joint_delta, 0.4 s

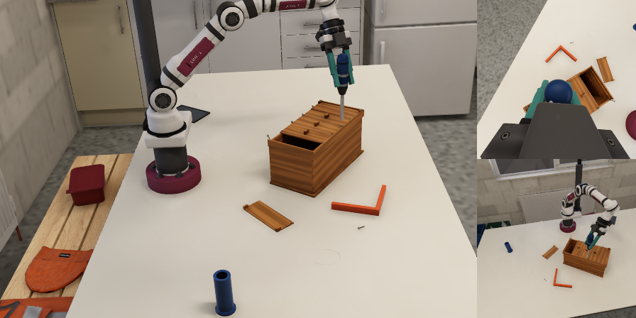R joints -15 41 52 -61 102 55, 526 15 298, 17 -46 -87, -94 -35 0, 33. Camera 363 -1603 975, -8 87 -49, 100 5 -8

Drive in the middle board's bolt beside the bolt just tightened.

R499494521507483516467
